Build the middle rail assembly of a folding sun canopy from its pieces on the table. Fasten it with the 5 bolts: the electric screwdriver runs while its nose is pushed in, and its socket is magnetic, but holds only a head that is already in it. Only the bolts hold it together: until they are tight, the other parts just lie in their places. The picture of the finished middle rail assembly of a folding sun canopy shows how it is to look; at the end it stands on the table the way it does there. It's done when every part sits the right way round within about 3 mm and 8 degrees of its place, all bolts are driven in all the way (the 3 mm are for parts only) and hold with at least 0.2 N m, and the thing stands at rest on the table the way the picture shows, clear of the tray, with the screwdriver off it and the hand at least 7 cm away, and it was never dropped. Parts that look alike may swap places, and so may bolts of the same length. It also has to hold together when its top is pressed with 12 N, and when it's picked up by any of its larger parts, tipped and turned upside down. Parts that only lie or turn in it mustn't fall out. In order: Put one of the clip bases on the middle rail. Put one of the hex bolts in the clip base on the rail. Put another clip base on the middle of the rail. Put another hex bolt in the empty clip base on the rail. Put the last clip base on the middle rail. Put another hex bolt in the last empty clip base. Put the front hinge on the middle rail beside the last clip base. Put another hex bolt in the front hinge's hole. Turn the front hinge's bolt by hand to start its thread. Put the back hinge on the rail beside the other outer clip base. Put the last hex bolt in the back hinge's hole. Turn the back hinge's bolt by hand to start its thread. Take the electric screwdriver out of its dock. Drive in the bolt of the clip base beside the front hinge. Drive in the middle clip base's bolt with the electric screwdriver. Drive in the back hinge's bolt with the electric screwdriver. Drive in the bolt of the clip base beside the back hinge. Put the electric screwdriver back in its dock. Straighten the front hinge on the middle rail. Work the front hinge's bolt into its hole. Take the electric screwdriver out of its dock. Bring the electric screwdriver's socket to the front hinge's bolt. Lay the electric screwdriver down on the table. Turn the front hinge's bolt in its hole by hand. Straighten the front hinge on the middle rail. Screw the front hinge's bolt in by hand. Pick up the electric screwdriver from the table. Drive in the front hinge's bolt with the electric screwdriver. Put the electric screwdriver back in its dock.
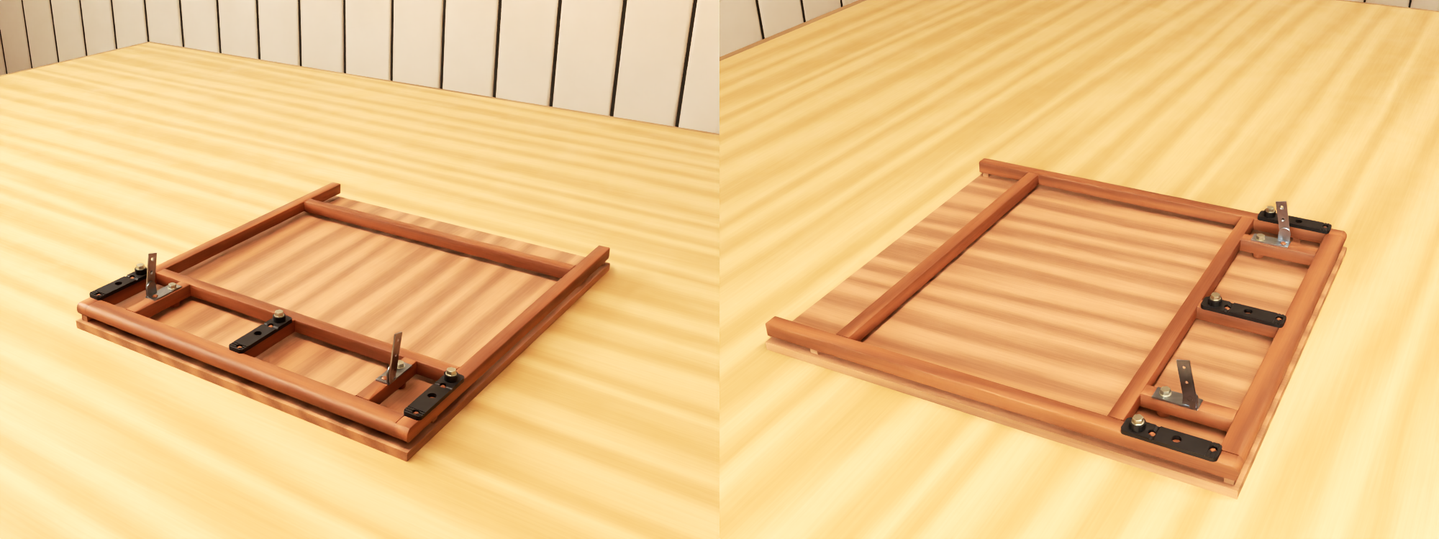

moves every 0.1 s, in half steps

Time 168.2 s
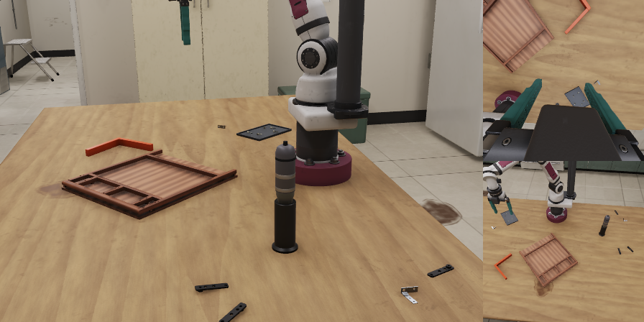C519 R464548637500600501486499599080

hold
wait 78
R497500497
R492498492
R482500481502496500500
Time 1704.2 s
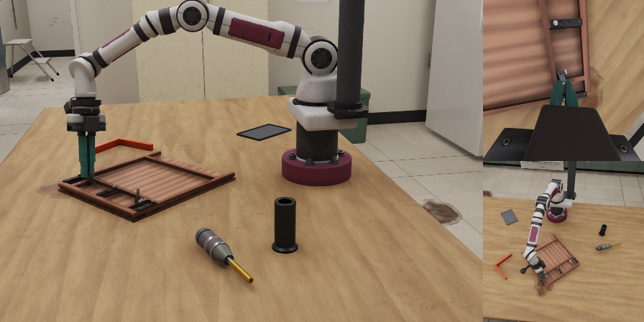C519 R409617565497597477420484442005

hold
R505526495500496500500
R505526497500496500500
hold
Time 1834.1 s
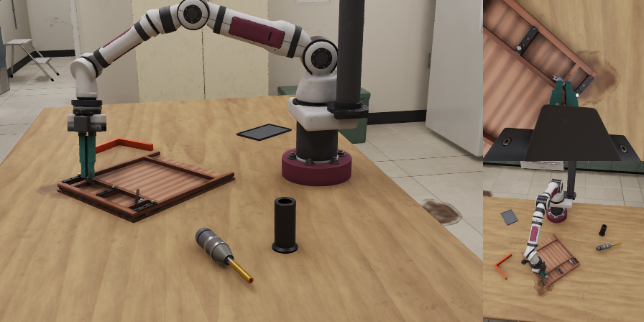C519 R409617564497597477401499511005

hold
R503524497500496500500
hold
hold
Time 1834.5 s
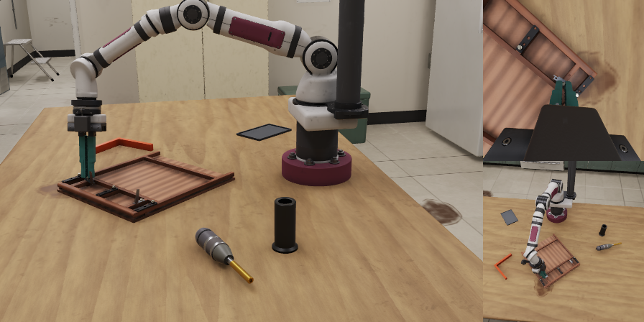C519 R409617564496597477400499509005

R503524497502496500500
hold
hold
R503526497500496498500
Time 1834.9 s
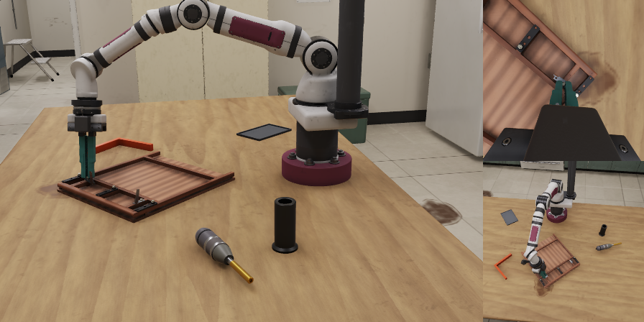C519 R409617564496597477400498508005

hold
R503526497502496500500
hold
hold
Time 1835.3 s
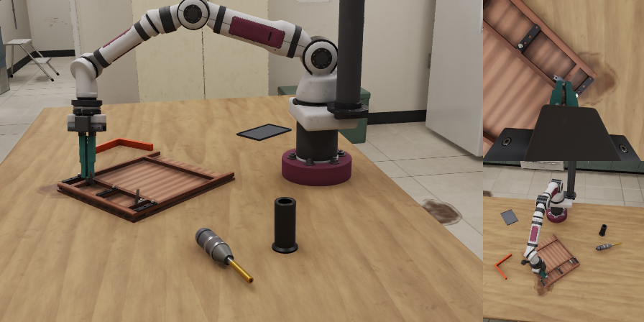C519 R409617564496597477400498506005

hold
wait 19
R505524495500496498500
hold
hold
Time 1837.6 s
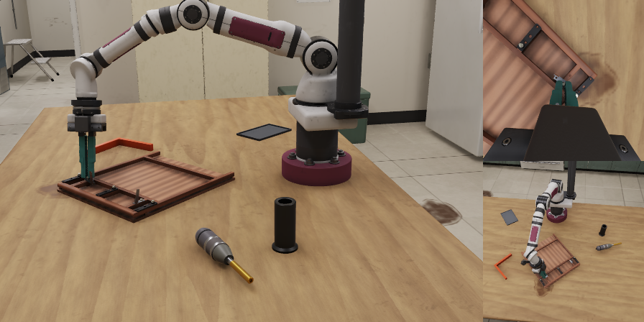C519 R409617564496597477400498505005

R505524495502496500500
hold
R505524495500496498500
R505524495500496498500
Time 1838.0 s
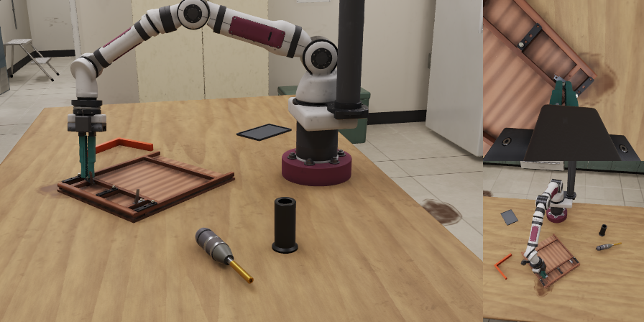C519 R409617564496597477400497504005

R505524495500496498500
R505524495500496498500
R505524495500496498500
R505524495500496498500
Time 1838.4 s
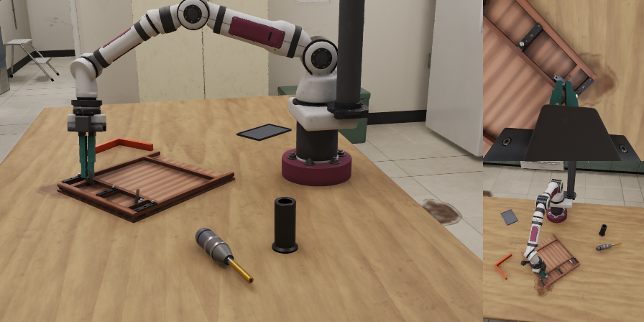C519 R409617564496597477400497502005

R505524495500494500500
hold
hold
R505524495500496498500
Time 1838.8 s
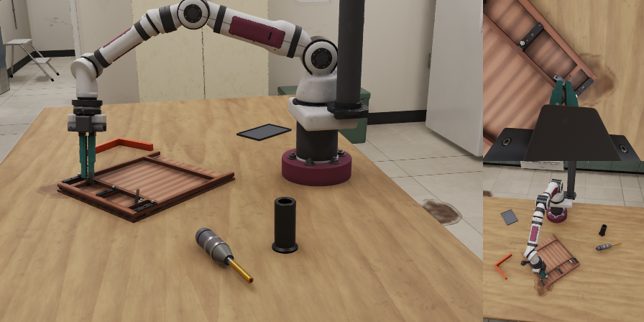C519 R409617564496597477400496500005

R503524495
R503524497502494498500
hold
R503526495500496500500
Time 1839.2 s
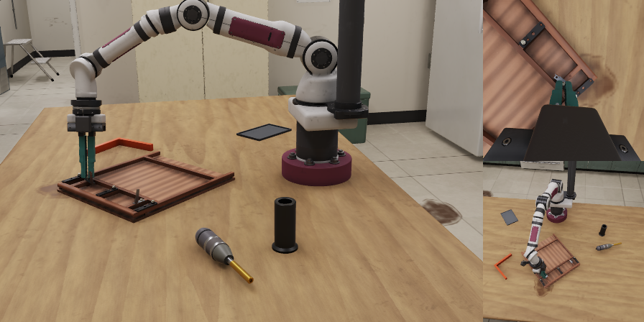C519 R409617564497597477400496498005

hold
hold
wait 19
R505526495
R505526495500496498500
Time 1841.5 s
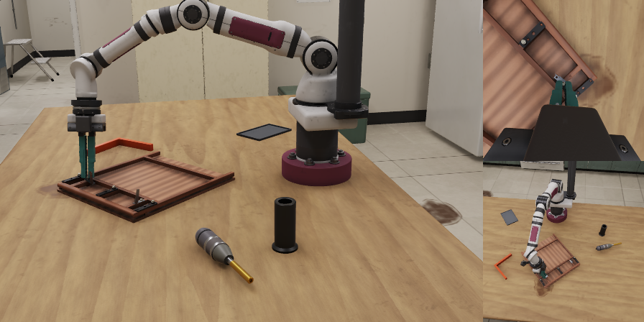C519 R409617564496597477400496498005

hold
R505526495500496500500
R505526495502496500500
hold
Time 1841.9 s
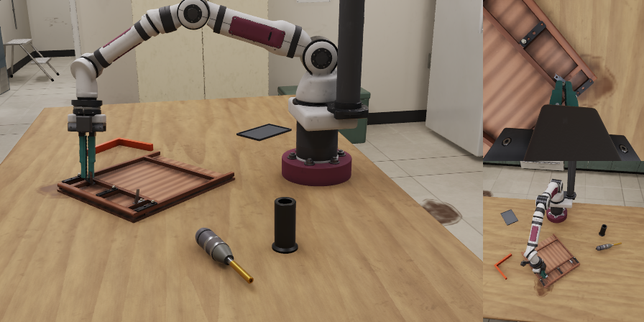C519 R409617564496597477400495496005

R503526495500496498500
R503526495500494498500
hold
R505526495500496500500
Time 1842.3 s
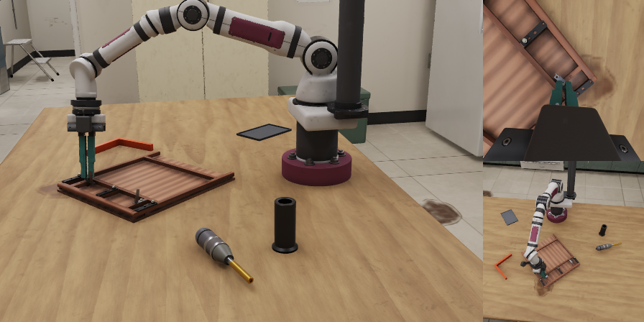C519 R409617564497597477400495495005

R505526495500496500500
R505524495500494500500
hold
R505526497
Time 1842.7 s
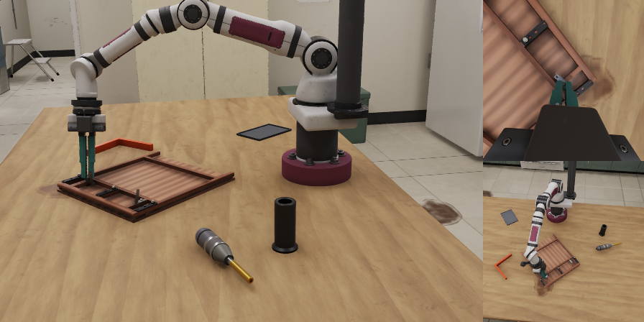C519 R409617564496597477400494493005

R505526497502496498500
R505526497502494498500
hold
hold
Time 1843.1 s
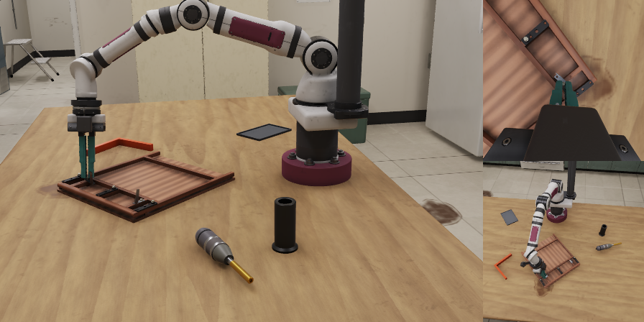C519 R409617564496597477401494491005

R505526495500496500500
R505526495500494500500
hold
hold
